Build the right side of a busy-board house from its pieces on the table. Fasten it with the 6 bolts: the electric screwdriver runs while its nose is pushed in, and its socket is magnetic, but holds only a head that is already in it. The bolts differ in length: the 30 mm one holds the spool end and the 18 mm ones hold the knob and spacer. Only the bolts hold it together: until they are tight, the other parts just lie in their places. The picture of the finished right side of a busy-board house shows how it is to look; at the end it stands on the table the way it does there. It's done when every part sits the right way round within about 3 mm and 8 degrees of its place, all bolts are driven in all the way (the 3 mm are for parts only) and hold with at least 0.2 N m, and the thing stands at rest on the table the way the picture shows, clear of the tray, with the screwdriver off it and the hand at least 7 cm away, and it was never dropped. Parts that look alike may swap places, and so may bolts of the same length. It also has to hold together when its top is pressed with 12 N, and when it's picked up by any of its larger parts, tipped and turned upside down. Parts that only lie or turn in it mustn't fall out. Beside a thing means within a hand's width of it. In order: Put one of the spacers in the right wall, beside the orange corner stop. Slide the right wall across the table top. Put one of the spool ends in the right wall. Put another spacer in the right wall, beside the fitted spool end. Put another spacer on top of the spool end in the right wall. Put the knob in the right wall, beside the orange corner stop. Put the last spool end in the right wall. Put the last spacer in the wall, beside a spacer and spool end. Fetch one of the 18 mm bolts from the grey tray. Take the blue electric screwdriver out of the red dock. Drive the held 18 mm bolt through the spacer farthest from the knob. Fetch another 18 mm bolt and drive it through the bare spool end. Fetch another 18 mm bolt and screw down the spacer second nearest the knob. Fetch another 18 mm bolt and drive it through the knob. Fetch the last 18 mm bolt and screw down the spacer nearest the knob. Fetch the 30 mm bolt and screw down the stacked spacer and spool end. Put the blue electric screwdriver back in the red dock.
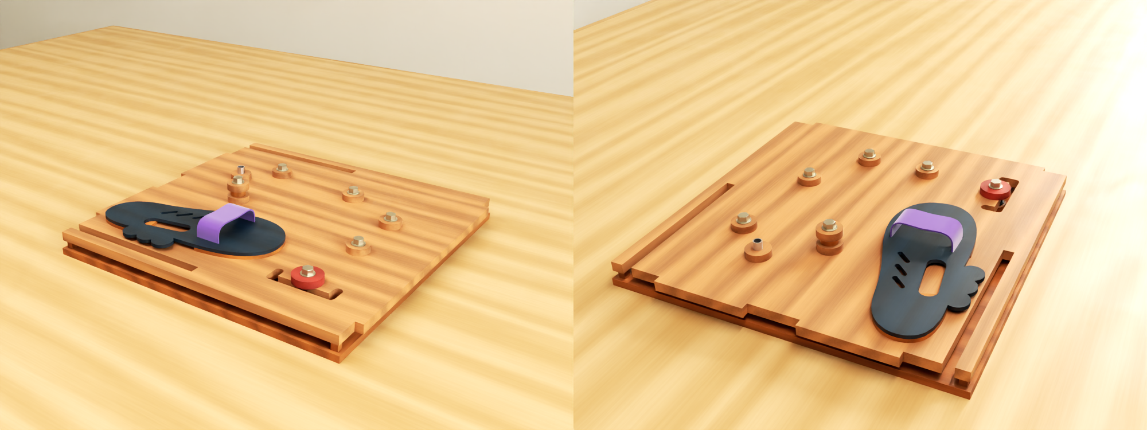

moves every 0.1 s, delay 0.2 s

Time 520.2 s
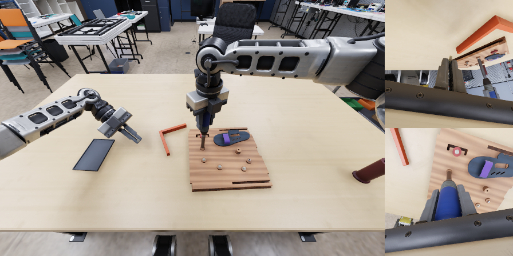C547 R510582332499600502586500551032e578522305 L451604332571564470563461567004e393556280 E500547

R500505500 L532498505485494492500
L531498503485494491500
L530497503484494491500
R500505500 L530497503484495492500
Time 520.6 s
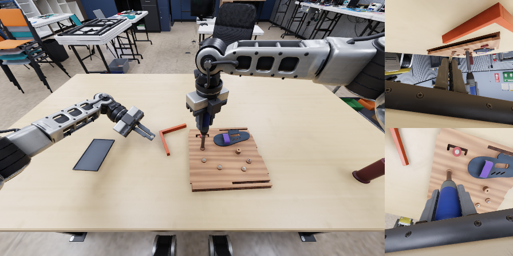C547 R510583331499600502586500551032e578522305 L464603334581547466551471581004e402561285 E500547

L530497503484496492500
R500505500 L530498501484497492500
L530499499484497492500
L529499497486498493500
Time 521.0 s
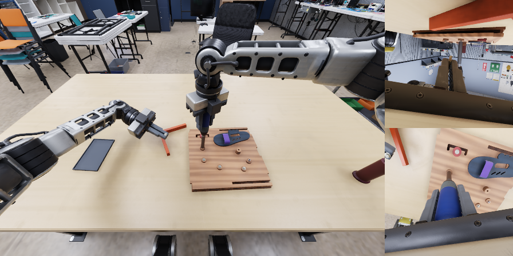C547 R510583331499600502586500551032e578523305 L477601336589528463542485589004e411566289 E500547

L525498494491499496500
R501504500 L519498494496499498500
L510499497
hold
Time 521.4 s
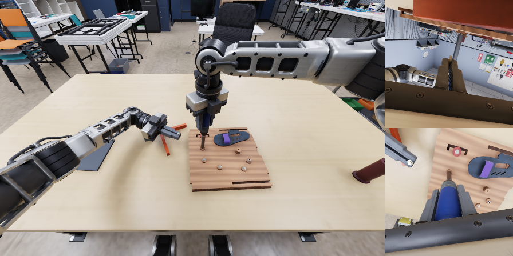C547 R510583331499600502586500551032e578523305 L489601334591512461539499592004e419571290 E500547

hold
R501504500
hold
R501505500
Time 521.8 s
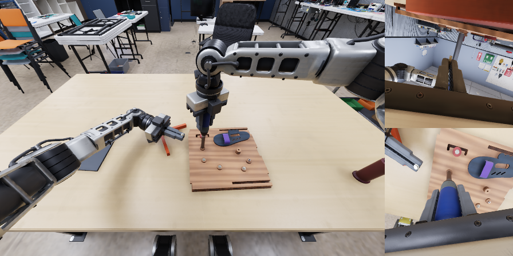C547 R510583331499600502586500551032e578523305 L492600333592511462538500592004e419572289 E500547

R500505500
hold
L500500500499500500500
hold
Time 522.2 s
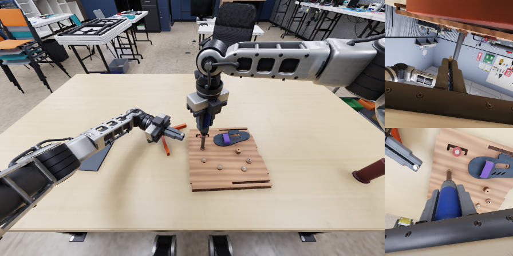C547 R510583331499600502586500551032e578523305 L492600333592511462538500592004e419572289 E500547

hold
hold
hold
hold
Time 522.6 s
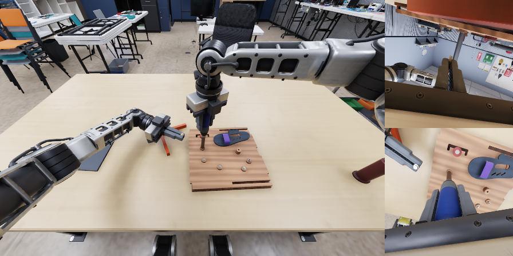C547 R510583331499600502586500551032e578523305 L492600333592511462538500592004e419572289 E500547

hold
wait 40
R499494500
R498477500
R491462500
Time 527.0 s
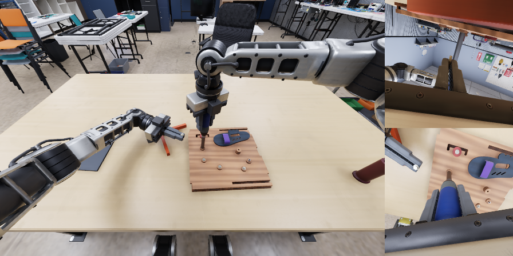C547 R510583331499600502586500551032e578523305 L492600333592511462538500592004e419572289 E500547

R481453500
R472457501
R466463502
R468475502
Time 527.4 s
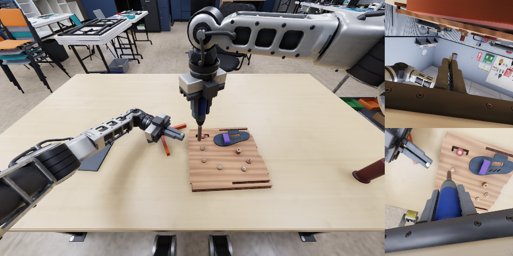C547 R505568331499600501586500551032e574517305 L492600333592511462538500592004e419572289 E500547

R475489502
R485499502
R493501501
hold
